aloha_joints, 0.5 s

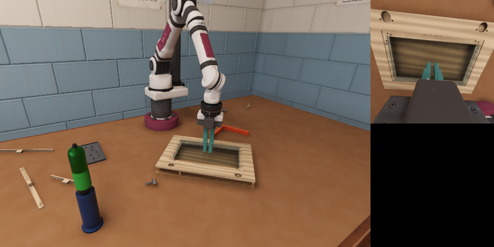R joints 1 37 108 -9 42 32, 381 0 53, -3 1 -100, -70 -72 1, 7. Camera 873 -397 426, -78 48 -40, 52 86 2
[0.011, 0.653, 1.891, -0.158, 0.730, 0.550, 0.09]

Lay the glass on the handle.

[0.013, 0.672, 1.877, -0.155, 0.734, 0.543, 0.00]
